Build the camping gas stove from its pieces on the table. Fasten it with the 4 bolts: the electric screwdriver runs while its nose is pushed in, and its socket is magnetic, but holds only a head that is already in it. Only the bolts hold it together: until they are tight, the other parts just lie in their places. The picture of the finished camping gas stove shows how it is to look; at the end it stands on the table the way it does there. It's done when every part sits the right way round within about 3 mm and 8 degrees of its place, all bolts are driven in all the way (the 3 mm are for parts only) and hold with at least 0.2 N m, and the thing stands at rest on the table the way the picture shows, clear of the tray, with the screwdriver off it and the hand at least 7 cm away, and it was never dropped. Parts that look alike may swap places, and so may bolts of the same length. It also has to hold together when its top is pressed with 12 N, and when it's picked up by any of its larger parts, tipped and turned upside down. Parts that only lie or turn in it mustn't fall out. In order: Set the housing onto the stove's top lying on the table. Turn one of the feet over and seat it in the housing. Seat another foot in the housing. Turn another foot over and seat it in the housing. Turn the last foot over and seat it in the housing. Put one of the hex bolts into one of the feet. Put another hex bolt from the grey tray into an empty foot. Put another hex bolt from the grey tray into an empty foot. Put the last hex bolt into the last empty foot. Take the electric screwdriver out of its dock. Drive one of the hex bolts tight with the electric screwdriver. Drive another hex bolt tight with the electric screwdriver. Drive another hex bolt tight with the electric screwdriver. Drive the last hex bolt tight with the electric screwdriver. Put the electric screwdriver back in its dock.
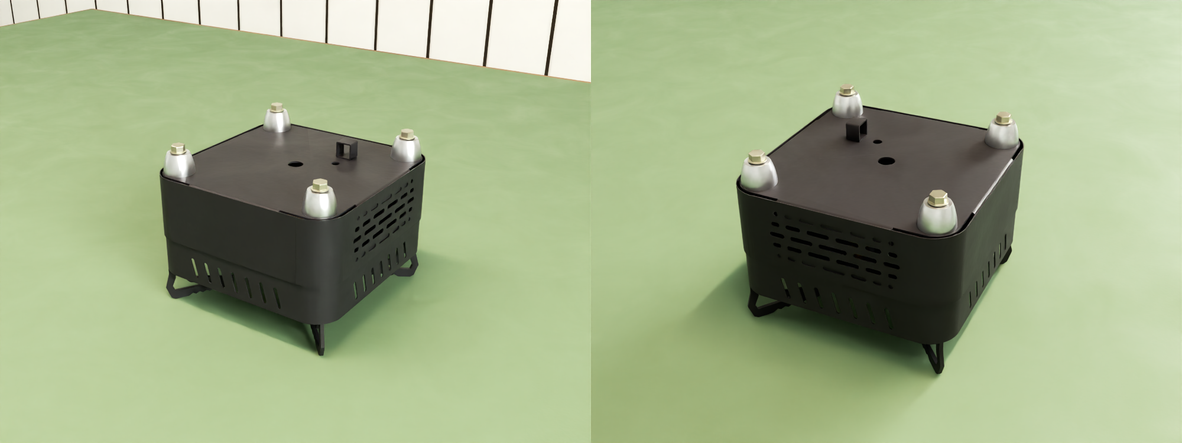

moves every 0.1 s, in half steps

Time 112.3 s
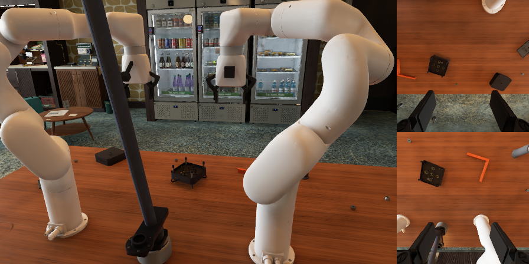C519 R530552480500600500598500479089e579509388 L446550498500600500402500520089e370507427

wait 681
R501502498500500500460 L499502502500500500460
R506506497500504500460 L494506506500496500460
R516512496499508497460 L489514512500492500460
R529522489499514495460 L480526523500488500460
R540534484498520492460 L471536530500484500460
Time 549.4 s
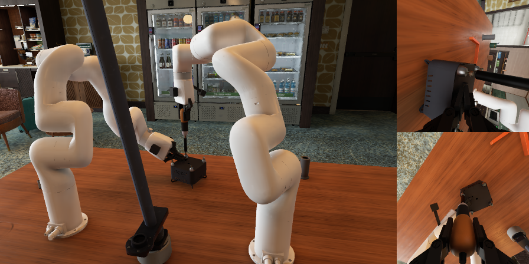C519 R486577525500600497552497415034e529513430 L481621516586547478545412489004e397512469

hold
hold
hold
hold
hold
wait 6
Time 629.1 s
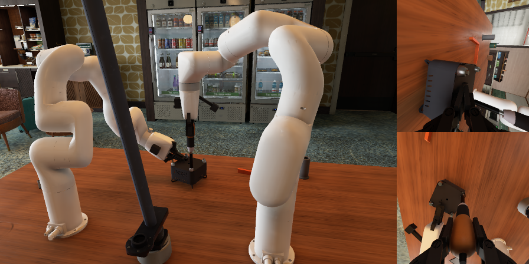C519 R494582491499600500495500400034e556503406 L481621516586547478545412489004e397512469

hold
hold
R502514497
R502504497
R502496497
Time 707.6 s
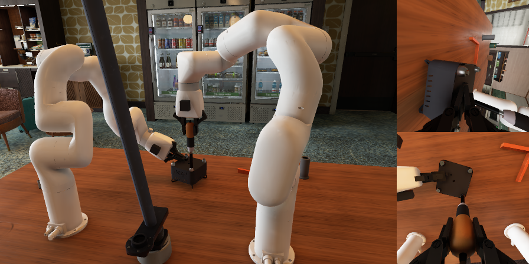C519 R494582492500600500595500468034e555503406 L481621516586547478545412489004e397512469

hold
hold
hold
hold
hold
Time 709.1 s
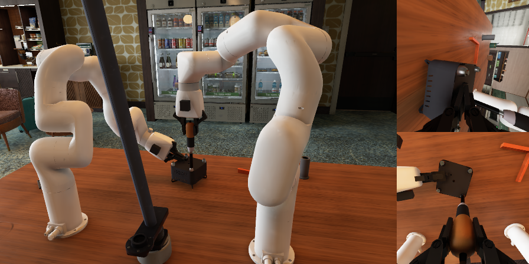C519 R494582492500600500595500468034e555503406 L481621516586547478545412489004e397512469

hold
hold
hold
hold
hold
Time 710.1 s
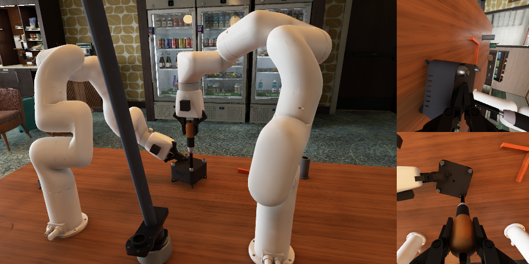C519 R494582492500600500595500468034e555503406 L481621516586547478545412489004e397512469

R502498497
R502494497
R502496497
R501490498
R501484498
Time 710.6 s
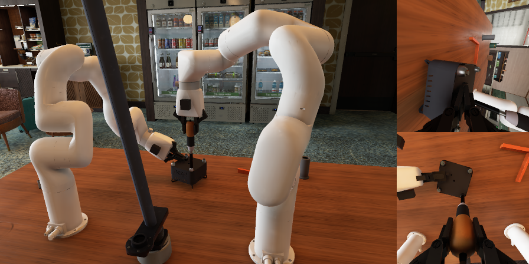C519 R494581491500600501595500468034e557503405 L481621516586547478545411489004e397512469

R501482498
R500486500 L498510496
R501486503
R498480503
R499478502
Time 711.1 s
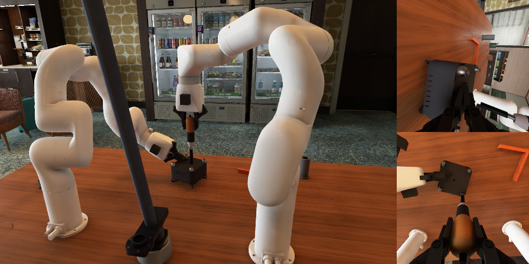C519 R494576491500600500595500468034e556503406 L481621516586546478545411489004e397512469

R499478502
R498480503
R499486502
hold
hold
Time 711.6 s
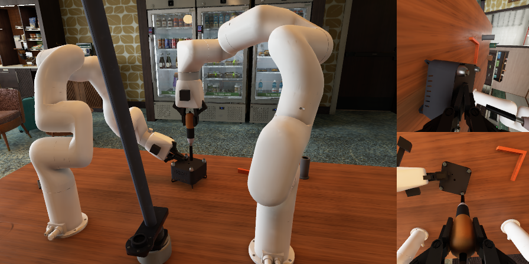C519 R494573492500600500595500468034e556503406 L481621516586546478545411489004e397512469

R499498502
hold
hold
hold
hold
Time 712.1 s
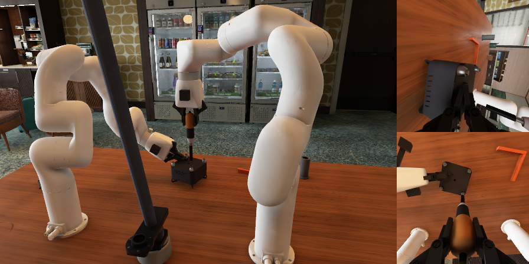C519 R494573492500600500595500468034e556503406 L481621516586546478545411489004e397512469

hold
hold
hold
hold
hold
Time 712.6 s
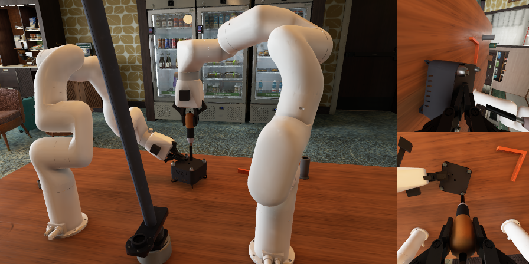C519 R494573492500600500595500468034e556503406 L481621516586546478545411489004e397512469

hold
hold
hold
hold
hold
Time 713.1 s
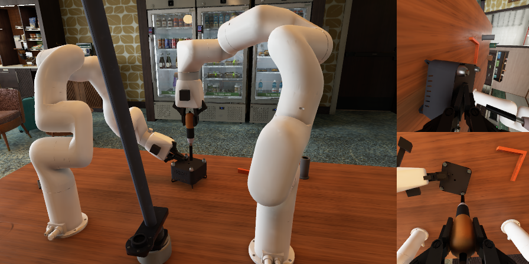C519 R494573492500600500595500468034e556503406 L481621516586546478545411489004e397512469

hold
hold
hold
hold
hold
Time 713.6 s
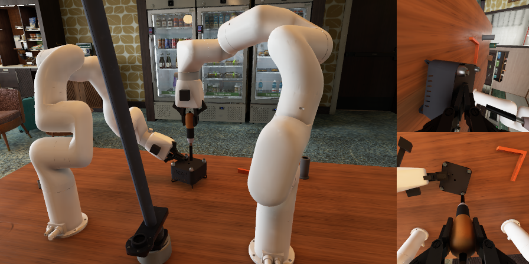C519 R494573492500600500595500468034e556503406 L481621516586546478545411489004e397512469

hold
hold
hold
hold
hold
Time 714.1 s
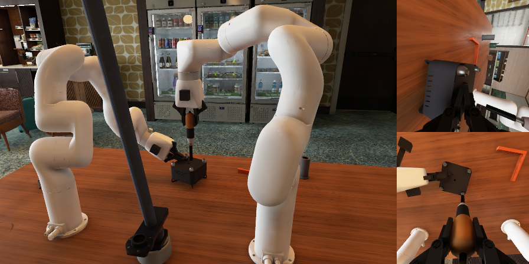C519 R494573492500600500595500468034e556503406 L481621516586546478545411489004e397512469

hold
hold
hold
hold
hold
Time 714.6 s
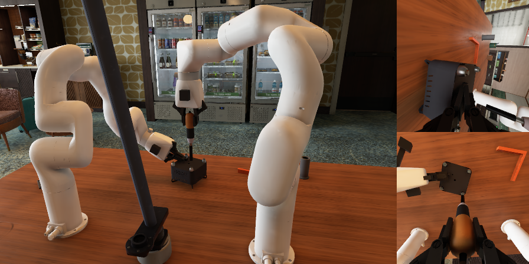C519 R494573492500600500595500468034e556503406 L481621516586546478545411489004e397512469

hold
hold
hold
hold
hold
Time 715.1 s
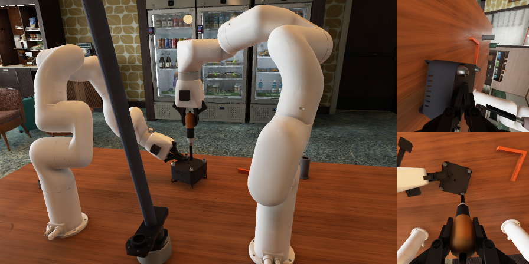C519 R494573492500600500595500468034e556503406 L481621516586546478545411489004e397512469

hold
hold
hold
hold
hold
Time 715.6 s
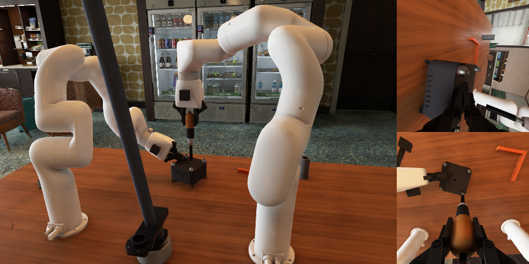C519 R494573492500600500595500468034e556503406 L481621516586546478545411489004e397512469

hold
hold
hold
hold
hold
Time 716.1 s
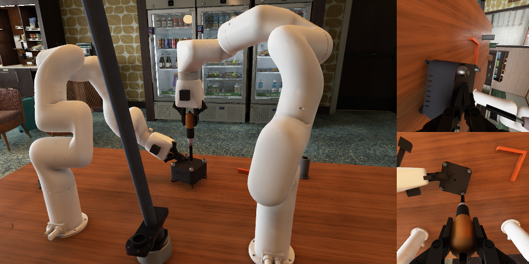C519 R494573492500600500595500468034e556503406 L481621516586546478545411489004e397512469

hold
hold
hold
hold
hold
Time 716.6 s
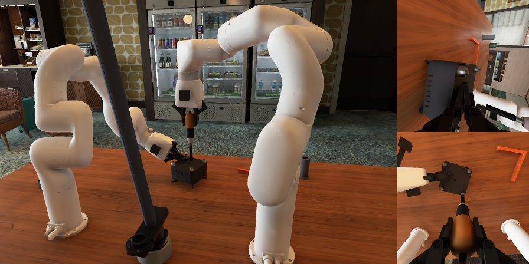C519 R494573492500600500595500468034e556503406 L481621516586546478545411489004e397512469

hold
hold
hold
hold
hold
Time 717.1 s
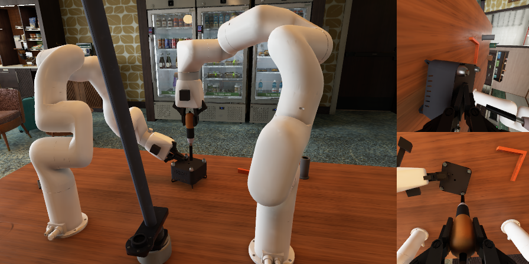C519 R494573492500600500595500468034e556503406 L481621516586546478545411489004e397512469

hold
hold
hold
hold
hold
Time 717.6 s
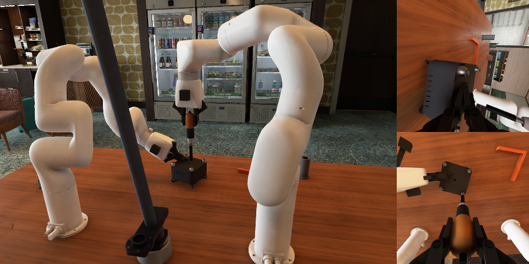C519 R494573492500600500595500468034e556503406 L481621516586546478545411489004e397512469

hold
hold
hold
hold
R504494500
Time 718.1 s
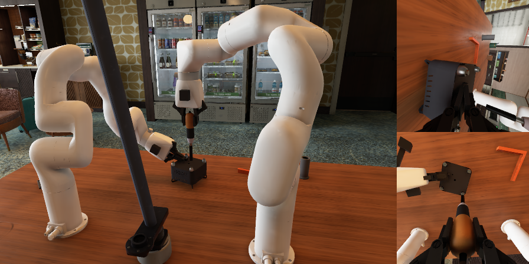C519 R494573492500600500595500468034e556503406 L481621516586546478545411489004e397512469

R509490501500502500500 L498508496499500502505
R523488504500508500500 L497504498
R538490506500514500500 L497496498
R559490509500520500500 L494484499
R576490512500524500500e536504486 L490472501
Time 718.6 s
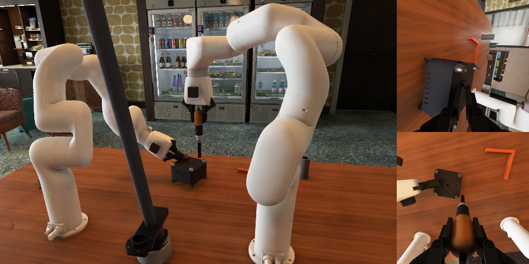C519 R505571493500600500590499457034e560504404 L480619515586547478546412490010e397511467

R589494515499530502500 L483460506
R595498516500532500500 L468454507500500500540
R600500514498532499500 L452452511500500500540
R602498515500532500500 L440452516500500500540
R600498514500532500500 L430456517500502500534
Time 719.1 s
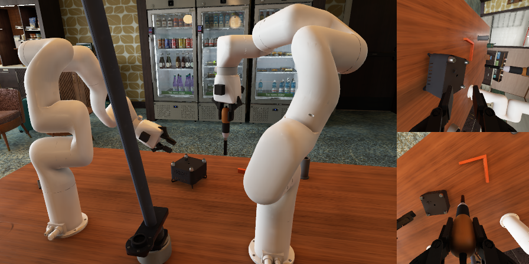C519 R531570498499600500573500432034e568505399 L469606518586547479546412490039e395506456

R600500514501532498500 L426460520
R599498516500534500500 L433466519
R601498517500534500500 L445472514
R599498516498532499500 L462482510
R599498516501532498500e500500504 L475490507
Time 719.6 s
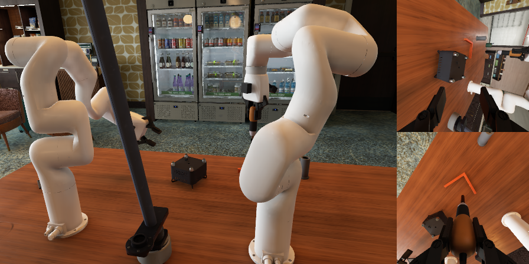C519 R559570502500600499549499413034e568505396 L454599522585547479546412489060e392505450

R599498516501532498500 L489494503
R599498516500532500500
R598498515500532500500
R598496515501532498500
R602498515500534500500
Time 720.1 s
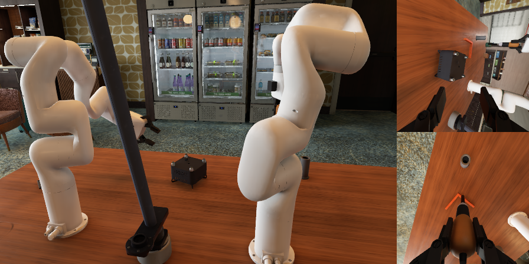C519 R586570506500600499520499402034e565504401 L453599522585547478546412489060e392505451

R600500514500534500500
R599502516501532498500
R595502516501530498500
R579508511500526500500
R566514510500522500500
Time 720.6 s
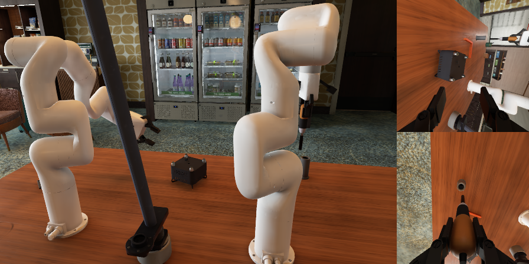C519 R610572510499600499492499400034e556505418 L453599522585547478546412489060e392505451

R544520507501516498500
R529518505501510498500
R517516503e492506518
R503512502
R500506500
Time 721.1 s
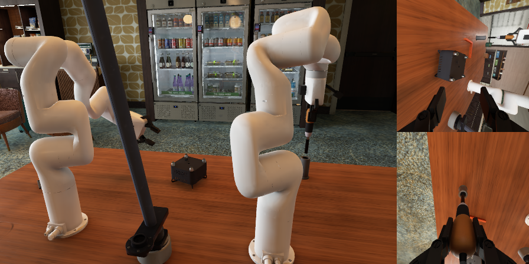C519 R616577511499600500486500401034e553507425 L453599522585547478546412489060e392505451

hold
hold
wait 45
R500500500
R500504500
R498512499
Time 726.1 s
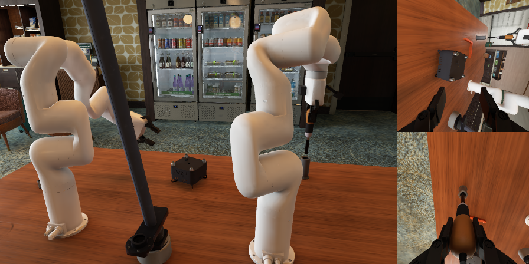C519 R616577511499600500486500401034e553507425 L453599522585547478546412489060e392505451

R498522499
R498532499
R500544500
R501550498
R501554498
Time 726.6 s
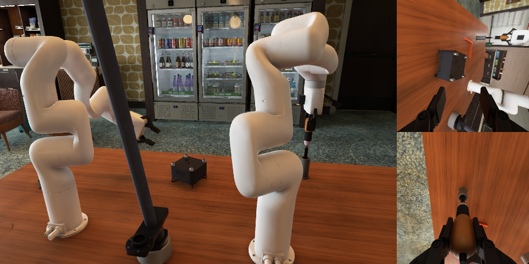C519 R615587511499600499486499401034e553508427 L453599522585547478546412489060e392505451

R503552499
R500550500
R499544502e490508522
R500532500
R498522499
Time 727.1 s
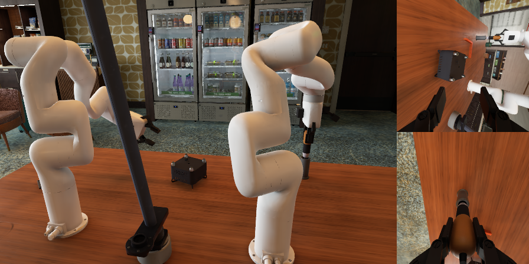C519 R615600511499600499486499401034e551510432 L453599522585547478546412489060e392505451

R499514502
R498512499
R502504501
R500502500
R500500500
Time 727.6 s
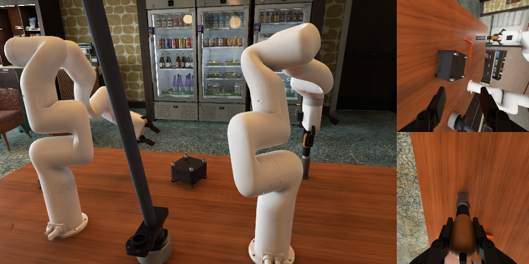C519 R615603511500600500486500401034e550510433 L453599522585547478546412489060e392505451

hold
hold
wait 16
R500500500500500500526
hold
hold
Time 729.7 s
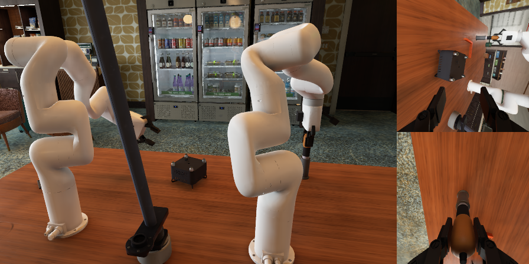C519 R616603511500600500486500401041e550510433 L453599522585547478546412489060e392505451

hold
hold
hold
hold
R500494500
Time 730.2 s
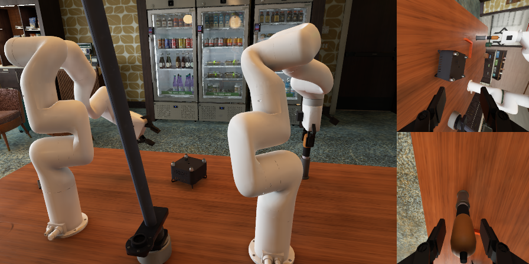C519 R615603511500600500486500401060e550510433 L453599522585547478546412489060e392505451

R500486500
R500472500
R500460500
R500446500
R499440502
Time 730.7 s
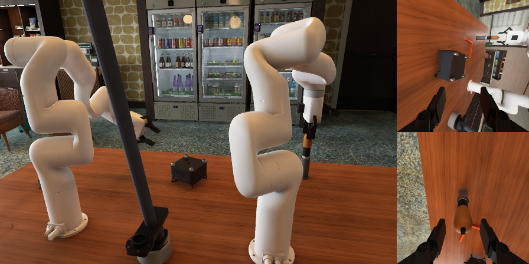C519 R615593511500600500486500401060e552508429 L453599522585547478546412489060e392505451

R500440500
R501450498
R500464500
R500476500
R500488500
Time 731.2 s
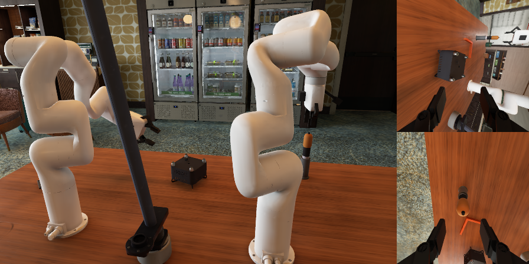C519 R616582511500600500486500401060e553507425 L453599522585547478546412489060e392505451

hold
R500500500
hold
hold
hold
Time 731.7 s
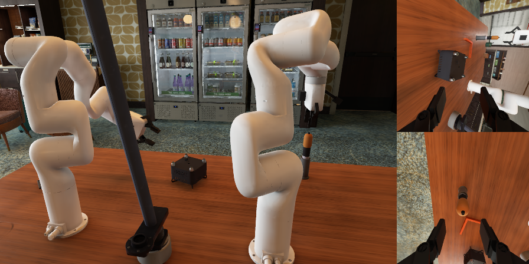C519 R616582511500600500486500401060e553507425 L453599522585547478546412489060e392505451

hold
hold
hold
hold
hold
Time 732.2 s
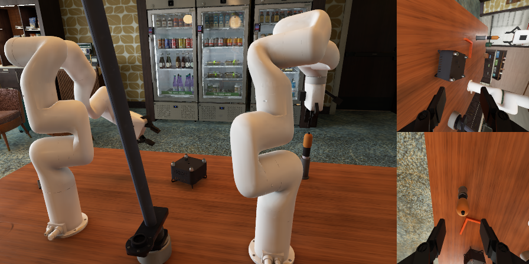C519 R616582511500600500486500401060e553507425 L453599522585547478546412489060e392505451

done
